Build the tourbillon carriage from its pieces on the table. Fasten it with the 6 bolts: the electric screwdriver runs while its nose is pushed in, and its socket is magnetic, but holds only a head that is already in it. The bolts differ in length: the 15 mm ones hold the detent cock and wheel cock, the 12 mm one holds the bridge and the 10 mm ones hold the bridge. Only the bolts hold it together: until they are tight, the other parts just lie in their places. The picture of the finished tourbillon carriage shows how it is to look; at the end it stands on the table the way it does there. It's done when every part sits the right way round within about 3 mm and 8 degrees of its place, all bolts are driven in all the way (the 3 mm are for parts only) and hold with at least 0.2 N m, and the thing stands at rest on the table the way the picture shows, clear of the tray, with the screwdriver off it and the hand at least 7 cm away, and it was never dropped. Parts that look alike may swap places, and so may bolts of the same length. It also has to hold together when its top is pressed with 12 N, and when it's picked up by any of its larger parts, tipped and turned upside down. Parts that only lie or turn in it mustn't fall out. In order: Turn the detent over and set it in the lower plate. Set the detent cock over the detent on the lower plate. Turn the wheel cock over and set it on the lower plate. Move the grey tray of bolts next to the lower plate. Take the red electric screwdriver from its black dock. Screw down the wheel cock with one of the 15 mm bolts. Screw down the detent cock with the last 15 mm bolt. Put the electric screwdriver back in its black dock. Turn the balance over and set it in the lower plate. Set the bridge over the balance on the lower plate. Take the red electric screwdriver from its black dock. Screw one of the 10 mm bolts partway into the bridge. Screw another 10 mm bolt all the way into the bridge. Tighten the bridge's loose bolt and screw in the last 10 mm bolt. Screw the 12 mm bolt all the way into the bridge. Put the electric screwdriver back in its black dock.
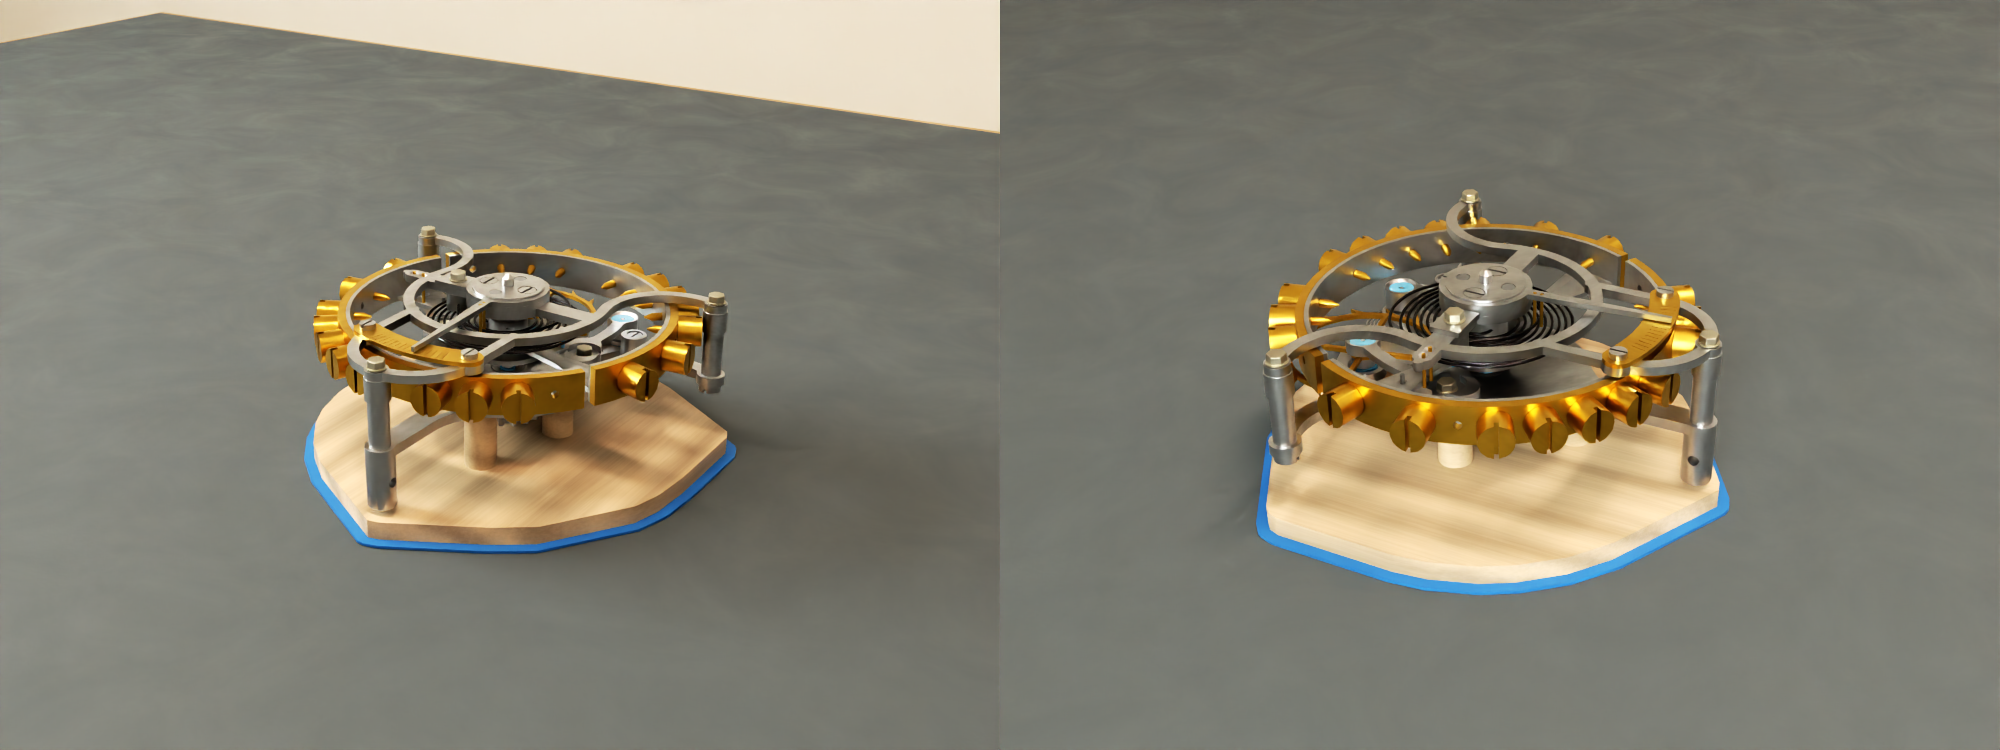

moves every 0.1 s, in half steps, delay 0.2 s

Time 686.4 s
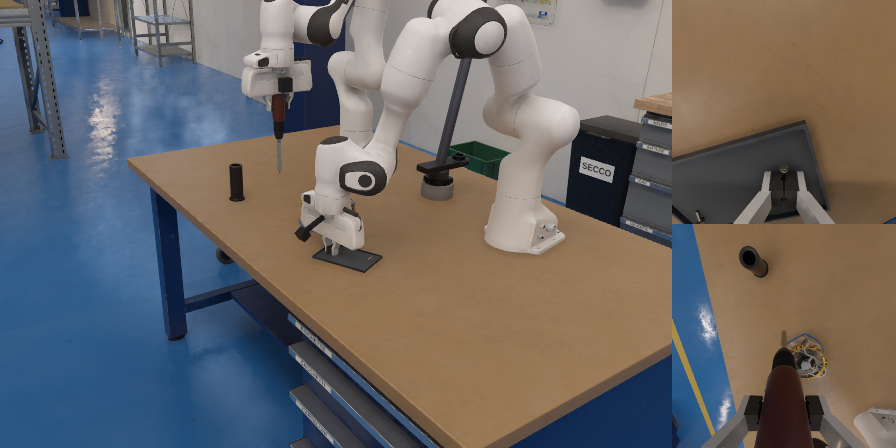C524 R463604680500600500583500556035e525513775 L501677608499600500434500575002e571537604

hold
hold
hold
hold
hold
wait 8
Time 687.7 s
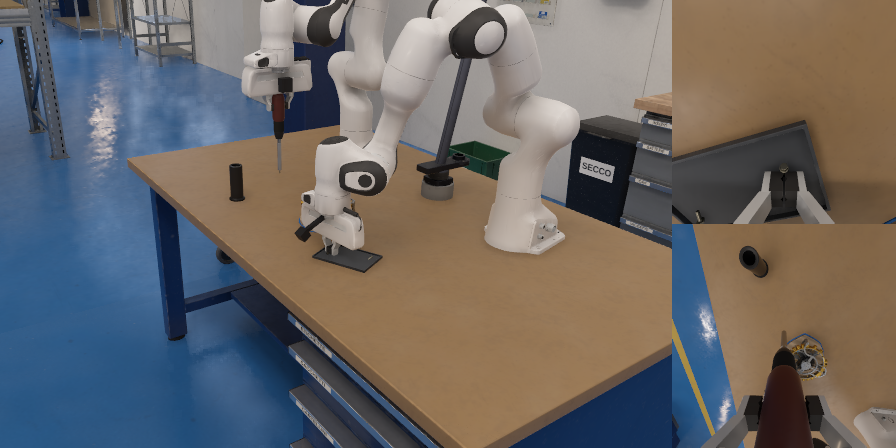C524 R463604680500600500583500556035e525513775 L501677608499600500434500575002e571537604

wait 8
R505500493 L500492500
R512500479 L502476500
R528502458 L502452500500486500500
R544502434 L504432501500464500500
R557506417 L508434498500440500500
R564506412 L512456498502420500500
R567508414 L516478497504406499500
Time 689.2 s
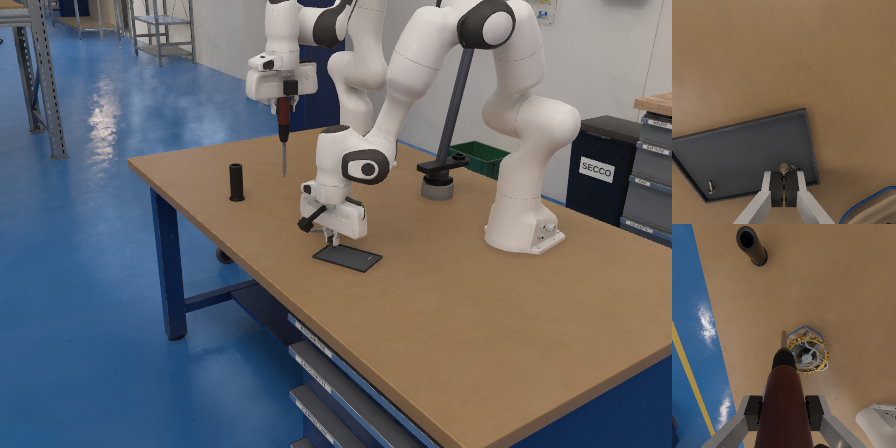C524 R469605669500600500583500556035e520514769 L502667608499600499422499563002e579529609

R565506414 L516488499505402503500
R558514421 L514492497507402505500
R546522434500500498500 L514494499511404504500
R532532455 L514492497513404504500
R516534477 L516492499515406503500
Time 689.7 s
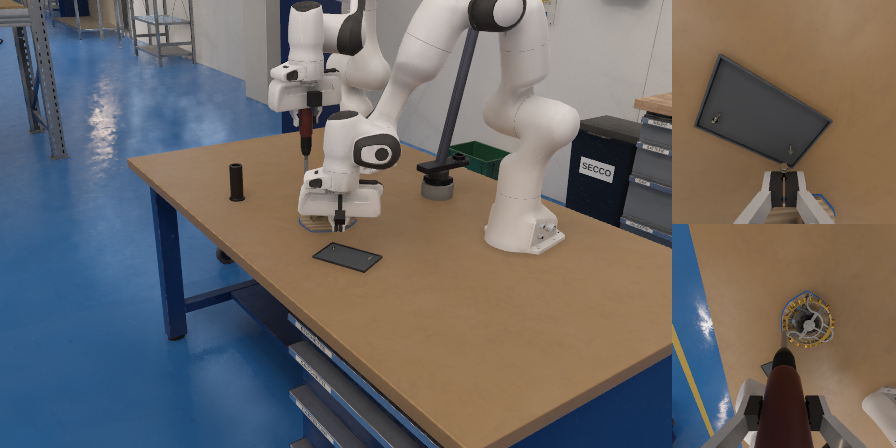C524 R485608648500600501583500556035e510517757 L506662608496600503402497481002e583525614

R505526493 L518494497516406501500
R502512500 L516494497520406500500
R500502500 L514494497522406500500
L514492497524406497500
L514492499526406495500
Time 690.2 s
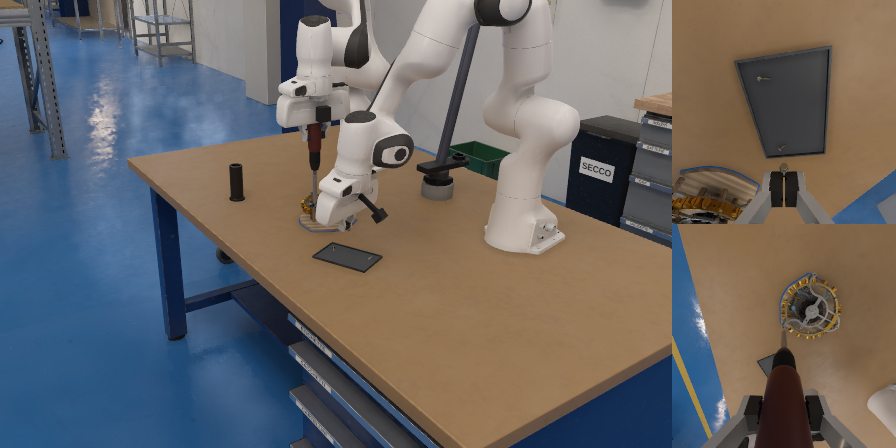C524 R489614643501600500583499556035e507519753 L510660607488599512452504412002e586522616

L514492497529408494500
L516492497533408493500
L516492497535410493500
L514492499539412490500
L515494501545414489500
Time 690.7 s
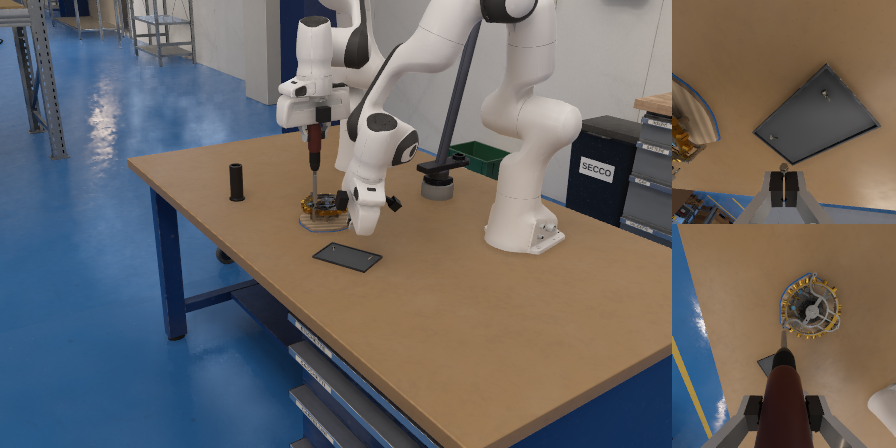C524 R489614643501600500583499556035e507519753 L513658606477595523535530411002e590521616

L512494500551416488500
L512492498557420487500
L512490498563426488500
L512490500567430491500
L512490500576438491500
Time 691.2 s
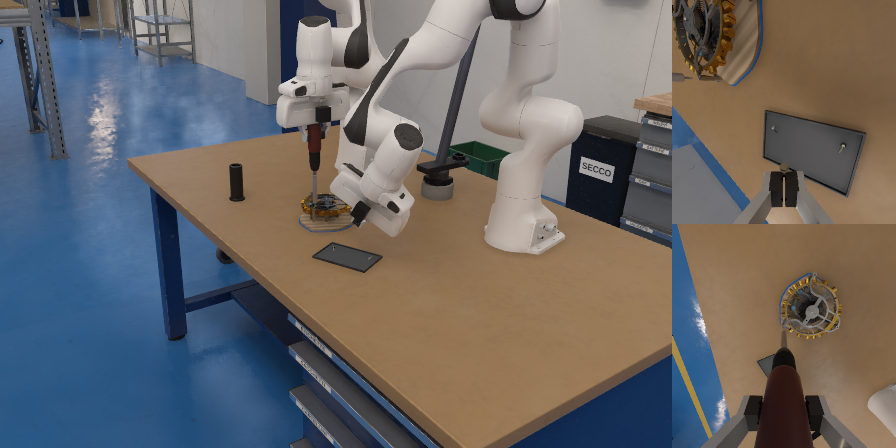C524 R489614643501600500583499556035e507519753 L516656606462584540585548479002e594520615

L510490500583446496500
L508490500589456499500
L507490503594464500500
L498494511588474501500
L485500525572484502500
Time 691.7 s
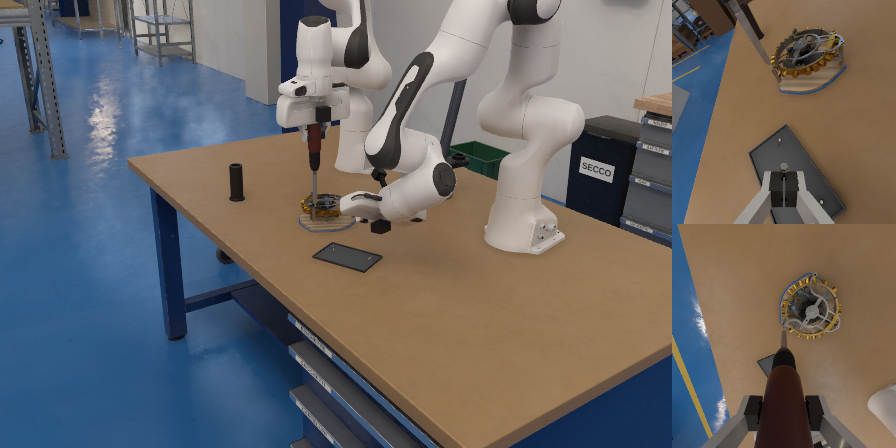C524 R489614643501600500583499556035e507519753 L519653607440549563580528553002e595524601

L474504534547492501500
L472506534
L476504525504500501500
hold
L498502502
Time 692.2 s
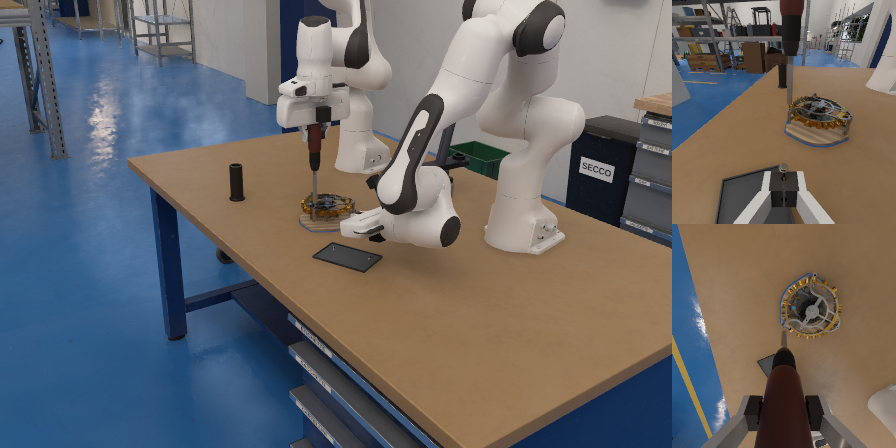C524 R489614643501600500583499556035e507519753 L513653613432518572573500569002e590533590

hold
hold
hold
L500500500500498500500
hold
hold
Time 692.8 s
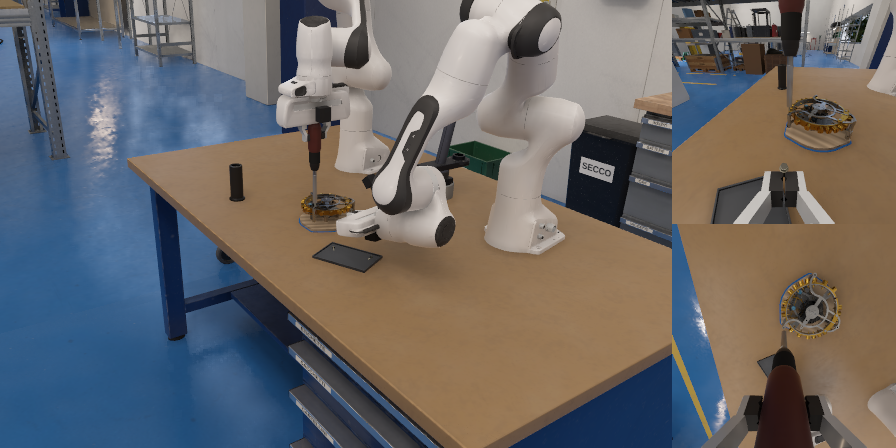C524 R489614643501600500583499556035e507519753 L513653614432518571573500569002e590533589

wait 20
R498500500
R496504503
R497506505
R497506505
R497506505
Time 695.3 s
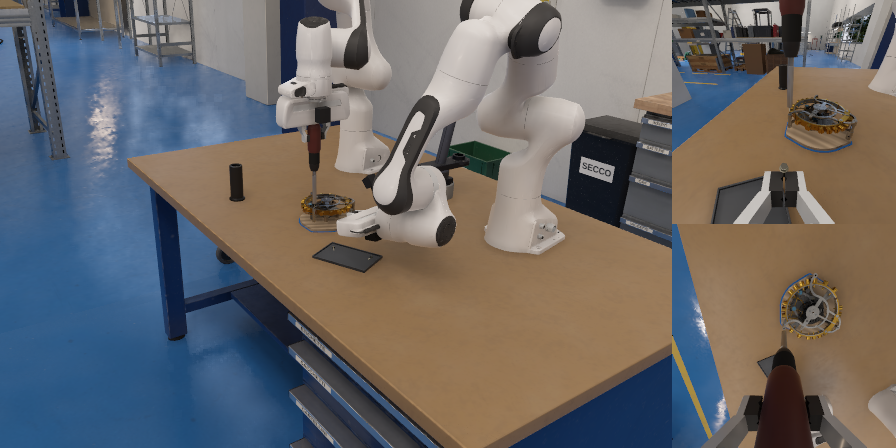C524 R488615644501600500583499556035e507519753 L513653614432518571572500569002e590533590

R496506503
R500504500
R500504498
hold
R500504500
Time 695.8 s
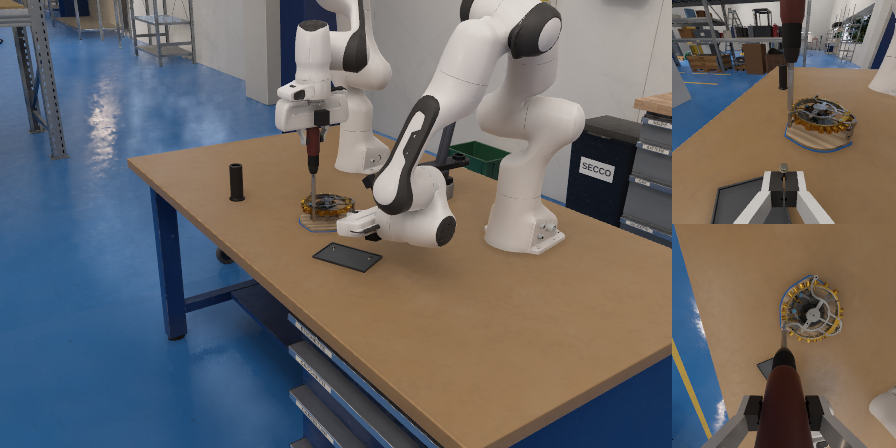C524 R488617644501600500583499556035e507519753 L513653614432518571572500569002e590533590

hold
hold
hold
hold
hold
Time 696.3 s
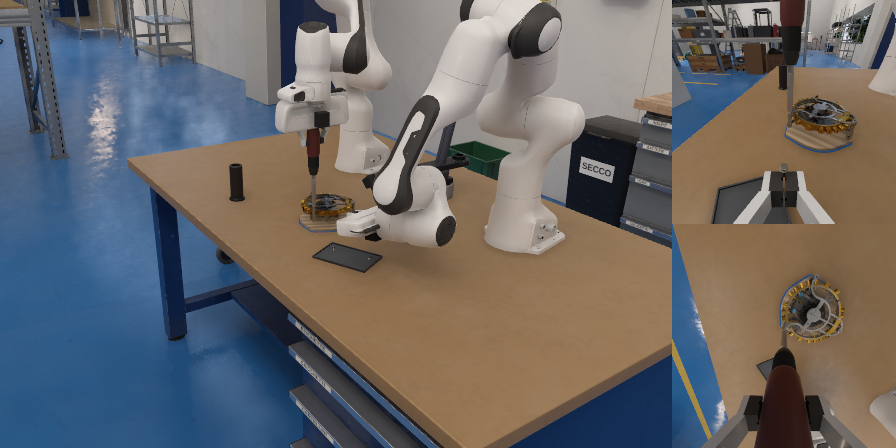C524 R488618644501600500583499556035e506519753 L513653614432518571572500569002e590533590

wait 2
R500500500
hold
R500502500
R500504500
hold
R500502500
R500502500
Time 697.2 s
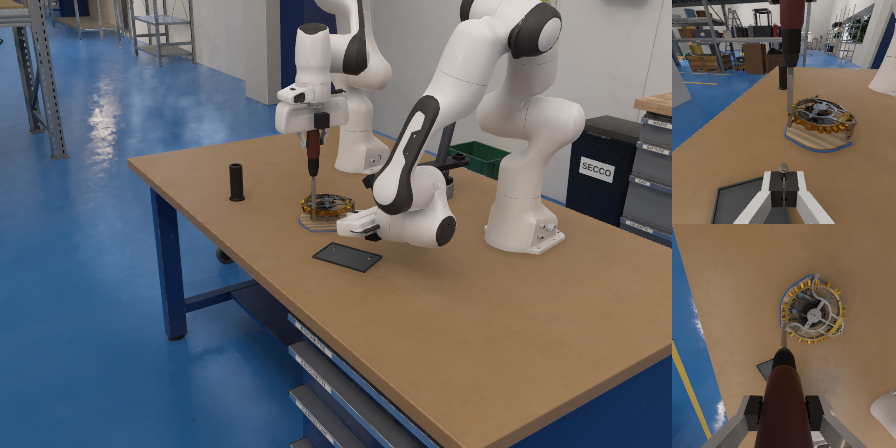C524 R488618644501600500583499556035e506520753 L513653614432518571572500569002e590533590

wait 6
R500500500
R500498500
R500496500
R498496500
R498496502
hold
R500500500
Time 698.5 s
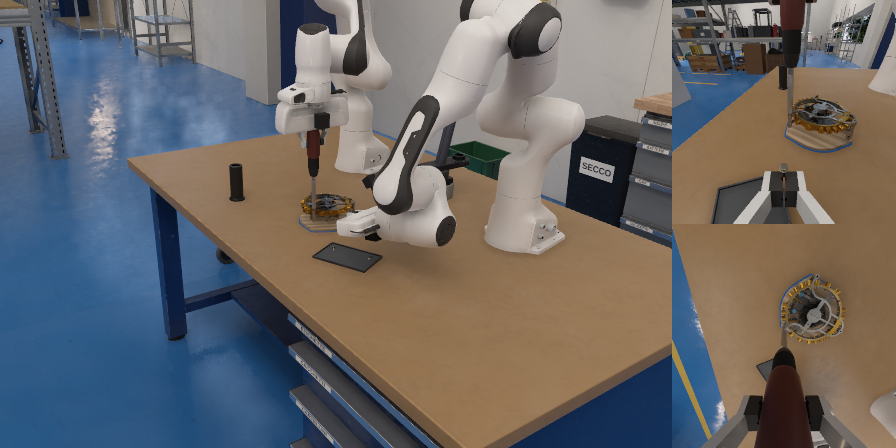C524 R488618644501600500583499556035e506520753 L513653614432518571572500569002e590533590

R500502500
R500502500500500500500
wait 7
R500500500
R500496500
hold
R500496498
hold
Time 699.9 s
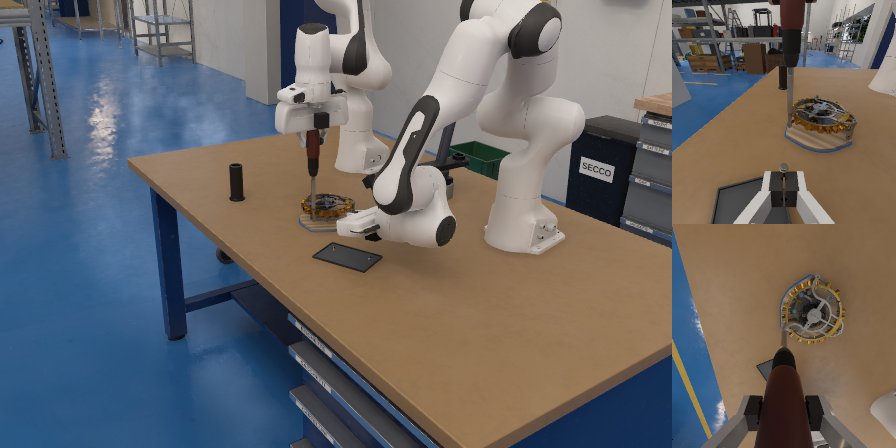C524 R488618645501600500583499556035e506519753 L513653614432518571572500569002e590533590

R502498498
R502500500
R500502500
R500502500
hold
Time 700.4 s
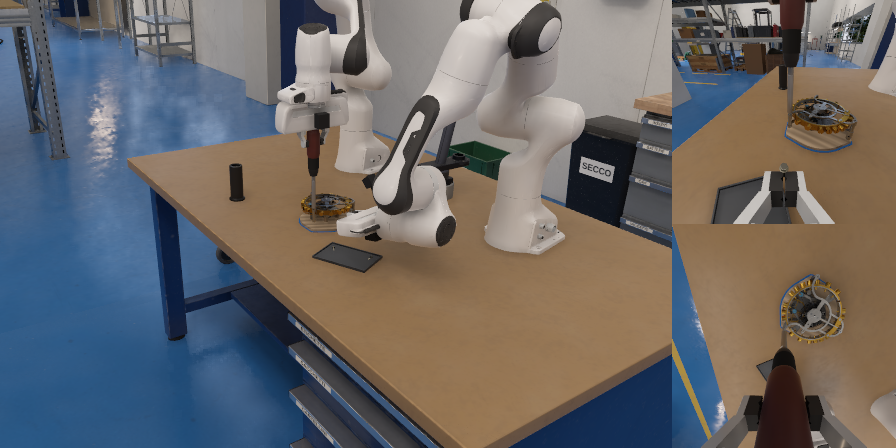C524 R488618644501600500583499556035e506520753 L513653614432518571572500569002e590533590

hold
hold
Re508500498
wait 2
R500502500
hold
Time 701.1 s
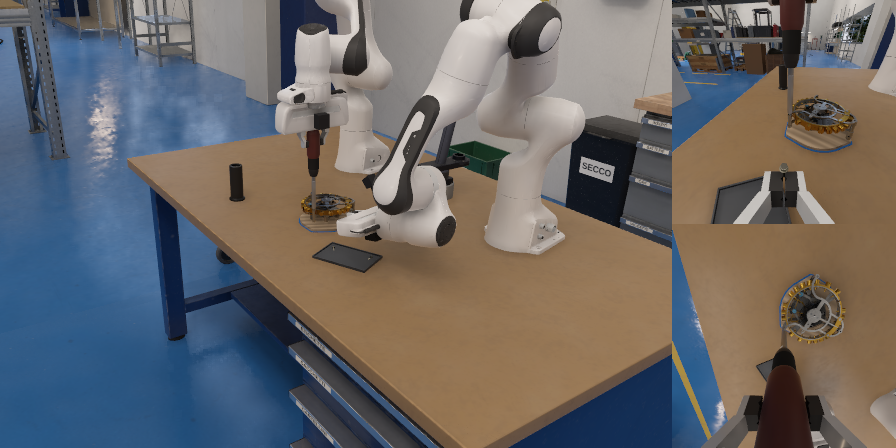C524 R488619644501600500583499556035e507520752 L513653614432518571572500569002e590533590

R500506500
R500508500
hold
R500508500
hold
hold
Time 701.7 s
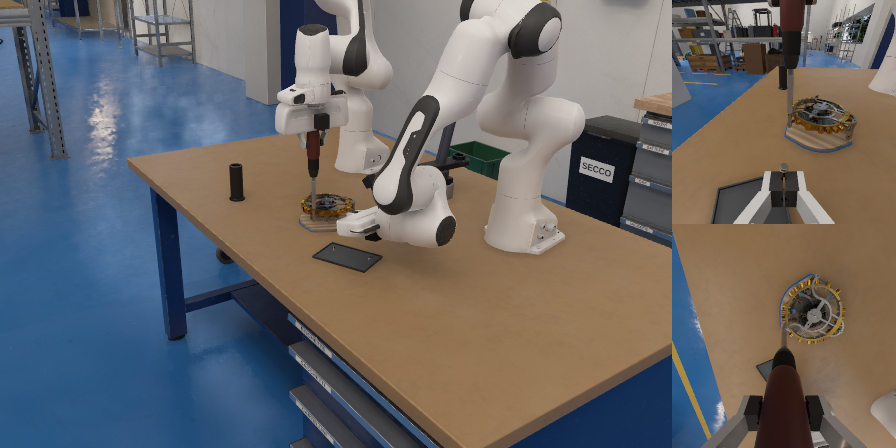C524 R488619644501600500583499556035e507520752 L513653614432518571572500569002e590533590

hold
hold
hold
hold
hold
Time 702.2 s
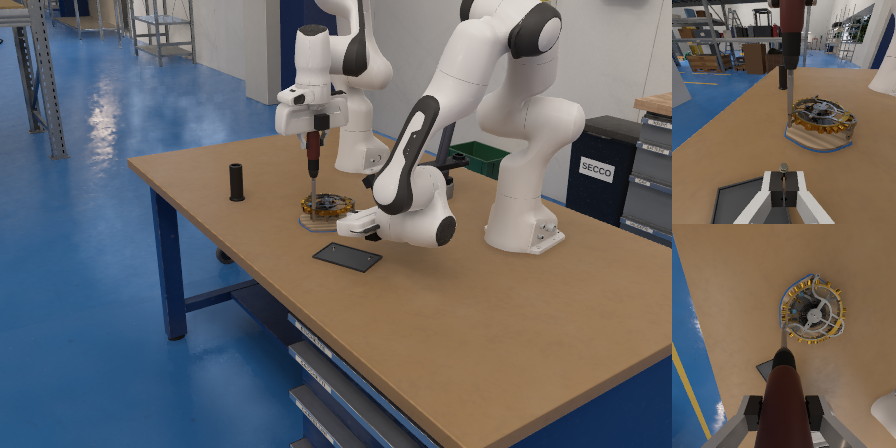C524 R488619644501600500583499556035e507520752 L513653614432518571572500569002e590533590

hold
hold
hold
hold
hold
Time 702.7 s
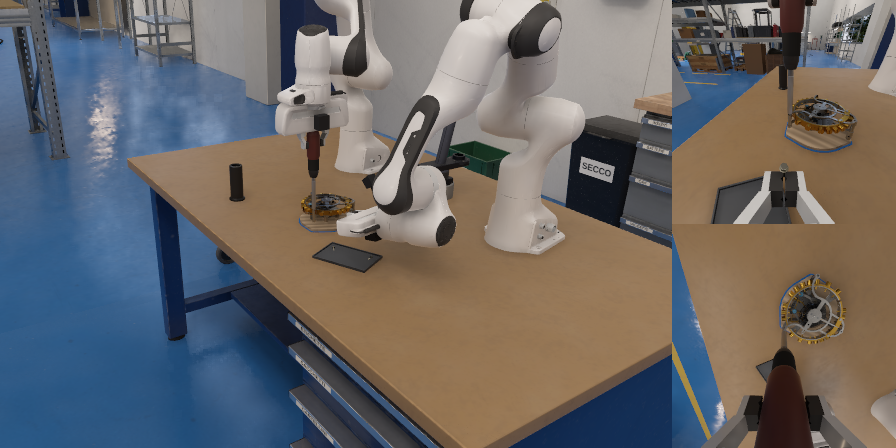C524 R488619644501600500583499556035e507520752 L513653614432518571572500569002e590533590

hold
hold
hold
hold
hold
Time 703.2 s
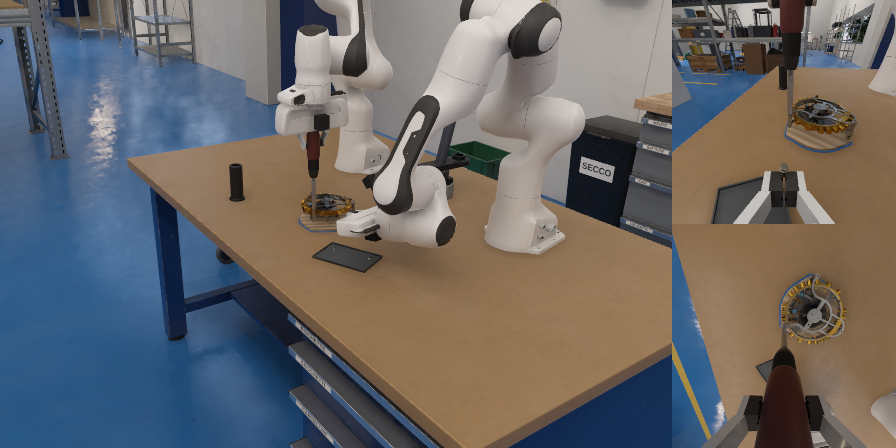C524 R488619644501600500583499556035e507520752 L513653614432518571572500569002e590533590

hold
hold
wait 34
R500502500
R502492500
R502482500
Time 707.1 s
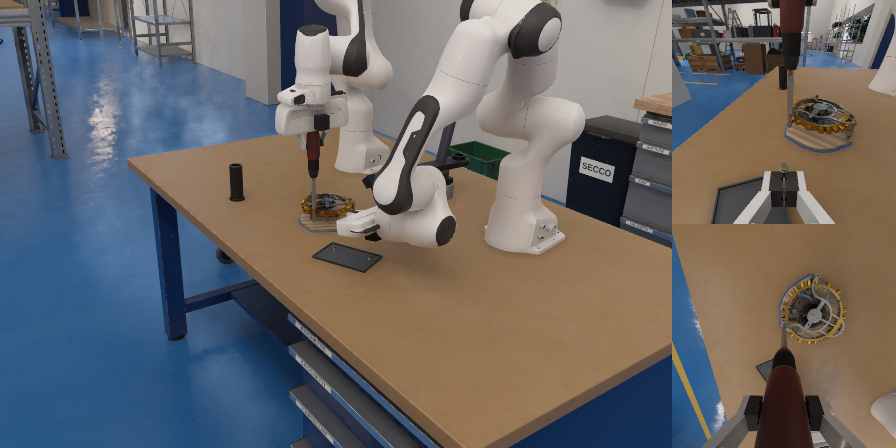C524 R488619644501600500583499556035e507520752 L513653614432518571572500569002e590533590

R502474500
R502460498
R507444493
R516436478
R536442454
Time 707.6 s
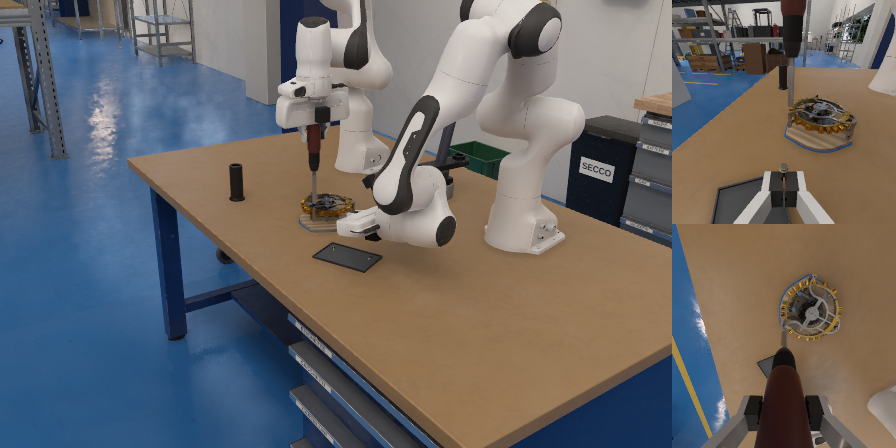C524 R488613644501600500583499556035e508519754 L513653614432518571572500569002e590533590

R552456433
R560464423
R562466423
R562466423
R559472427
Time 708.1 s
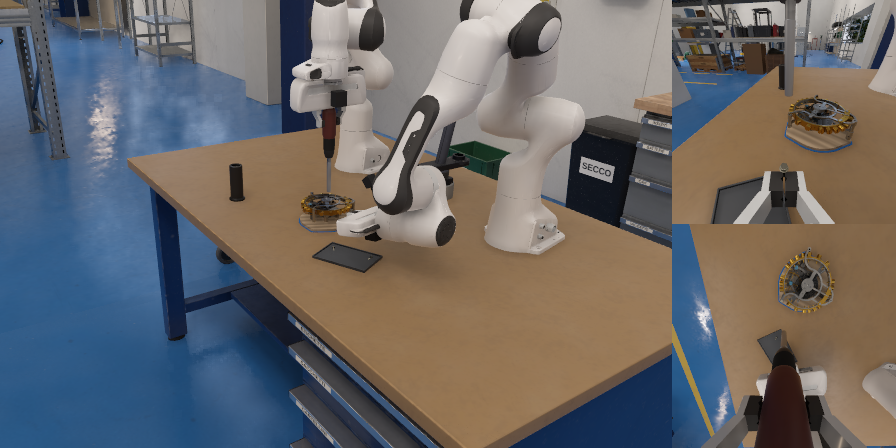C524 R501600628501600501583499556035e507523745 L513653614432518571572500569002e590533590

R553486439
R540502455
R520518478
R505524493
hold
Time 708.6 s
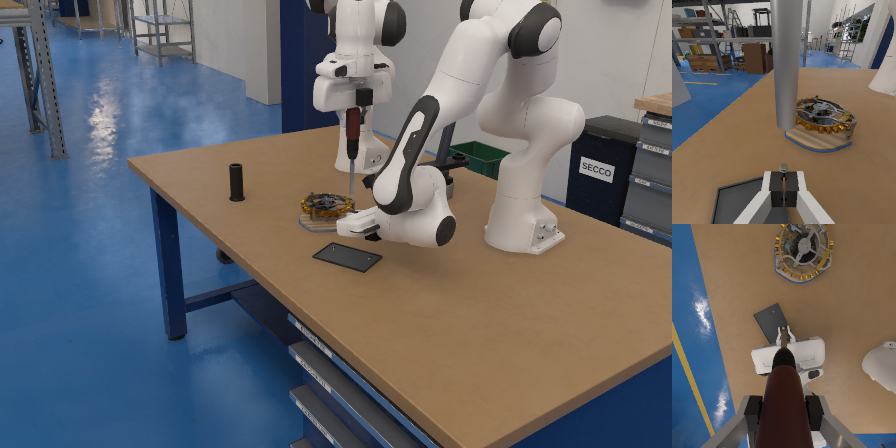C524 R513598614500600501583499556035e506530733 L513653614432518571572500569002e590533590

hold
hold
R500498500
hold
hold
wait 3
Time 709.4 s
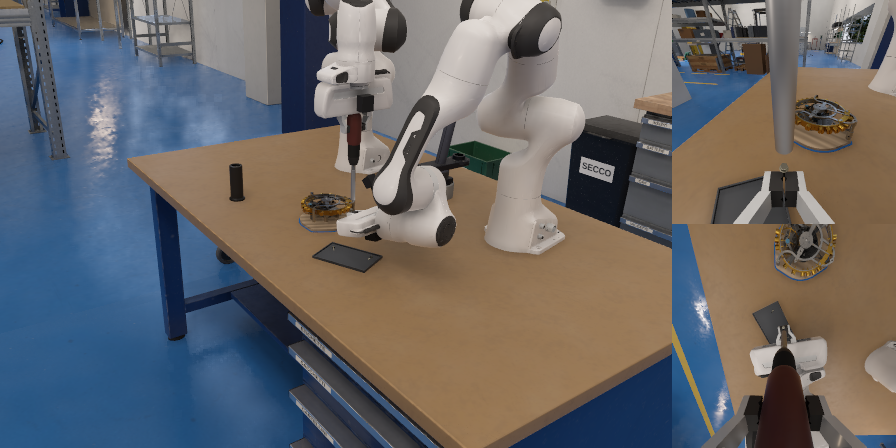C524 R513600614501600500583499556035e506531733 L513653614432518571572500569002e590533590

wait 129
R498502500
R496510503
R496518503
R498520502
R498518500
R498514500
R500508500
